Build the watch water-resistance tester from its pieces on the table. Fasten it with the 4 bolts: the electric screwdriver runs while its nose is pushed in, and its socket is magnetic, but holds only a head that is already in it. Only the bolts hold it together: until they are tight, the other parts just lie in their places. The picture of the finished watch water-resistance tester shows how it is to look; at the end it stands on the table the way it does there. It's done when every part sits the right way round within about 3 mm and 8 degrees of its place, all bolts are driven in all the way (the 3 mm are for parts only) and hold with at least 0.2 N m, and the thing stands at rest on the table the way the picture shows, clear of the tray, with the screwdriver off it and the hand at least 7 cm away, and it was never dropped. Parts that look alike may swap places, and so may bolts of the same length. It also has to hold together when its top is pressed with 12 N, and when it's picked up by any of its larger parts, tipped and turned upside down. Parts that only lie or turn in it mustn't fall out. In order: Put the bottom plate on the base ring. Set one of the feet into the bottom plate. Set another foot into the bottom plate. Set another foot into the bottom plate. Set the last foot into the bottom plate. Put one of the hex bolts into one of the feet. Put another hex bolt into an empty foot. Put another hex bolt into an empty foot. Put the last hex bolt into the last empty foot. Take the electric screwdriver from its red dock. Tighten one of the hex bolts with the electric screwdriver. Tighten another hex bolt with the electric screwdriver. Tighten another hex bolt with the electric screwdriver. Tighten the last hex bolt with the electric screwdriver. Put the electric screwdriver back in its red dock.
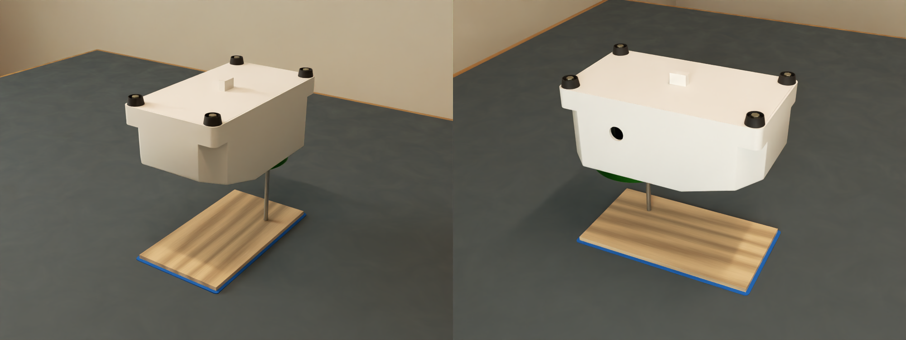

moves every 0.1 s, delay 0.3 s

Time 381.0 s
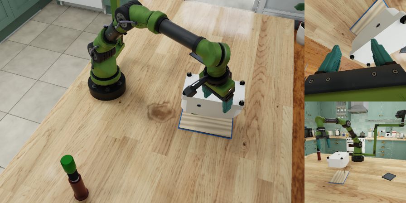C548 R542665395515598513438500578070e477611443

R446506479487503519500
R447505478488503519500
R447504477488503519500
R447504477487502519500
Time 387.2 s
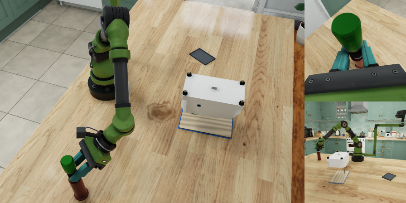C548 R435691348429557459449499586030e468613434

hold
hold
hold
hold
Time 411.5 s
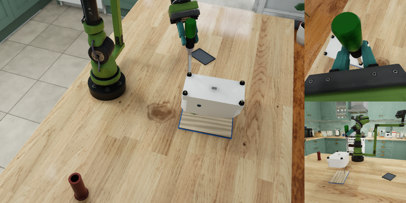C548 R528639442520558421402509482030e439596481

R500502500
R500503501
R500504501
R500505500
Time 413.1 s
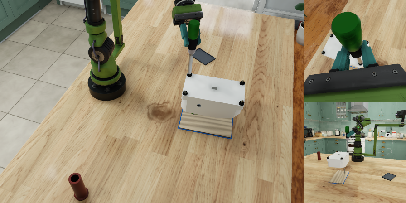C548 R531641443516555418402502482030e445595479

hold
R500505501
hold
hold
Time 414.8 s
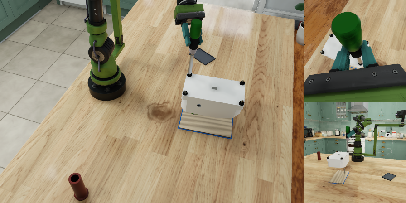C548 R531641443515555418402499482030e447595479

hold
hold
hold
hold
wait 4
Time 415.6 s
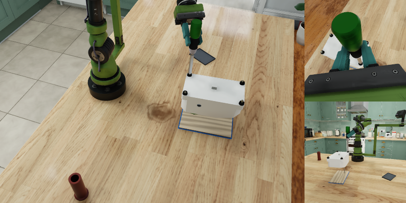C548 R531641443515555418402499482030e447595479

hold
hold
hold
hold
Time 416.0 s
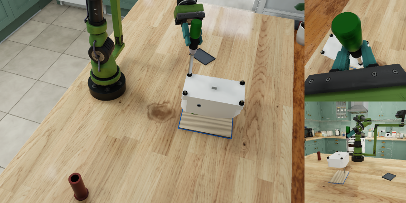C548 R531641443515555418402499482030e447595479

hold
R500506500
R499506498505500499500
R498506494507500498500
R498507493508500498500
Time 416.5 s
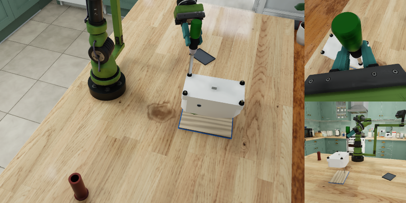C548 R531641443515555418402499482030e447595479

R497506493508500499500
R498506495506501499500
hold
R499505499
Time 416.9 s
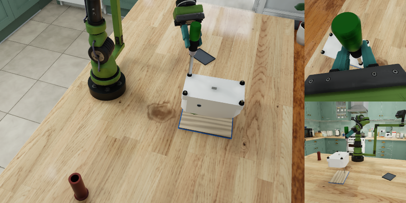C548 R530642440516561423402503481030e444595479

R500505500500500500500
R500505500499500501500
R501505503497500501500
R501505504496501501500
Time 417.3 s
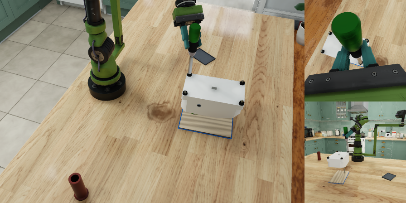C548 R530642440517563424402504482030e443595479

R502505504496501502500
R502504504496500502500
R502504504496500501500
R501504503
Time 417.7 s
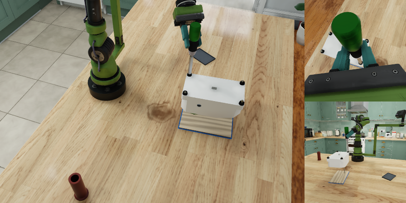C548 R531642442516559421402502482030e445595479

hold
R500505499
hold
hold
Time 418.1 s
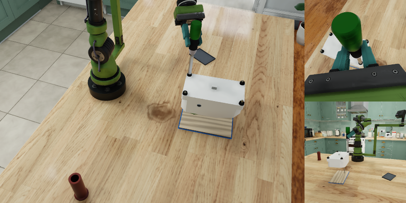C548 R531642444515556418402500482030e447595479

hold
R500505500
hold
hold
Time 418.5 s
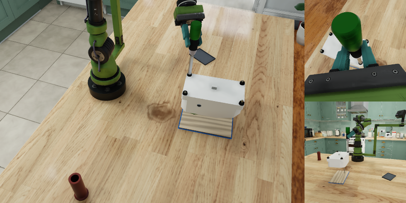C548 R531643443515556419402500482030e447595479

R501505499
hold
hold
hold
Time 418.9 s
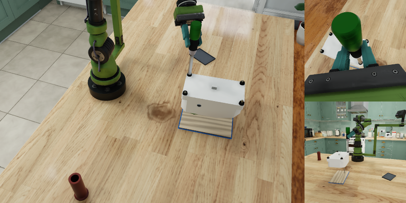C548 R531643444515556418402500482030e447595479

R500505499
hold
hold
hold
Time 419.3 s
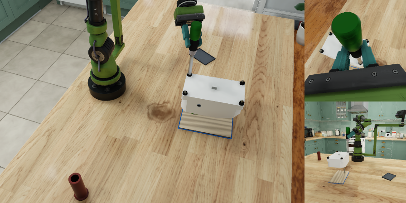C548 R531643443515556419402500482030e447595479

R500505500
hold
hold
hold
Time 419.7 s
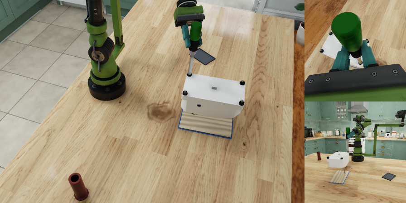C548 R531643443515556419402500481030e447595479

R500506499
hold
R500505499
hold
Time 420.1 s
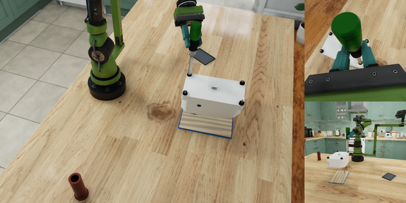C548 R531643444515556418402500482030e447595479

hold
hold
hold
hold
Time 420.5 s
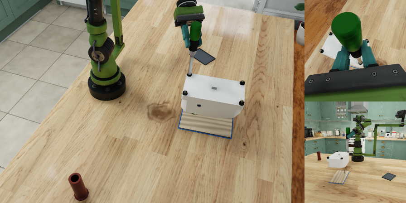C548 R531643443515556418402500482030e447595479

hold
hold
hold
hold
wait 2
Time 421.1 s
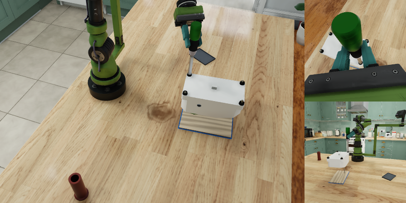C548 R531643443515556418402500482030e447595479

hold
hold
hold
hold
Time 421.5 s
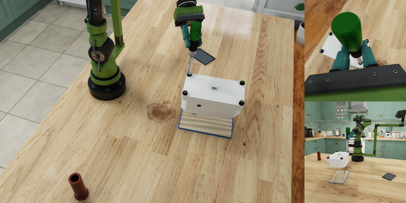C548 R531643443515556418402500482030e447595479

hold
hold
hold
hold
hold
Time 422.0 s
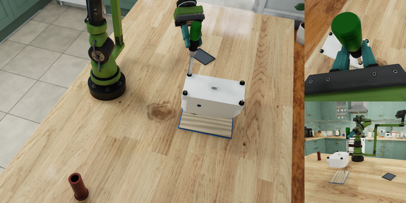C548 R531643443515556418402500482030e447595479

hold
hold
hold
hold
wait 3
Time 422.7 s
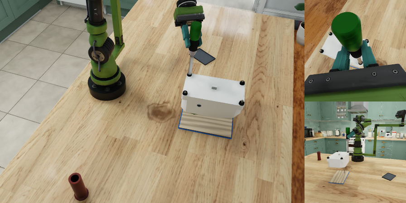C548 R531643443515556418402500482030e447595479

hold
hold
hold
hold
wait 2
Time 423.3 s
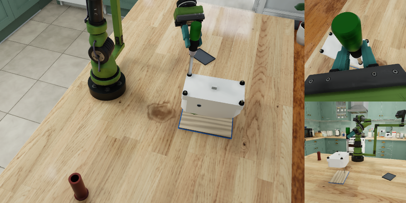C548 R531643443515556418402500482030e447595479

hold
hold
hold
hold
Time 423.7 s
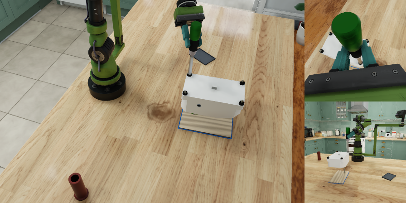C548 R531643443515556418402500482030e447595479

hold
hold
hold
hold
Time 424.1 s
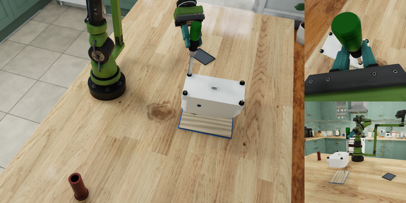C548 R531643443515556418402500482030e447595479

hold
hold
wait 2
R500503499
R500496499
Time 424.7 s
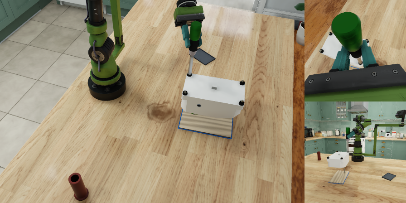C548 R531643443515556418402500482030e447595479

R501489499
R503484498
R510480496500500500500
R526486490
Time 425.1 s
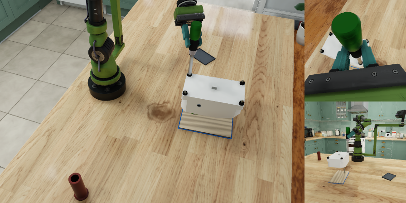C548 R531642443515556419402500482030e447595479

R541493485
R549499483
R551501483
R551501484
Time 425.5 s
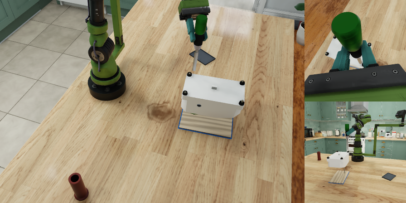C548 R539636440514557419402500482030e456596477

R547500485
R540499487
R533499489
R524499492
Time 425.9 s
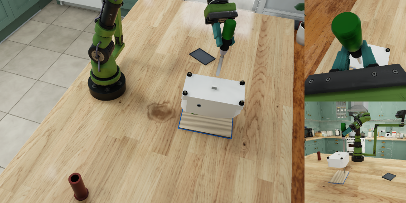C548 R561636434514557419402499482030e477603472

R515499495
R507498498
hold
hold
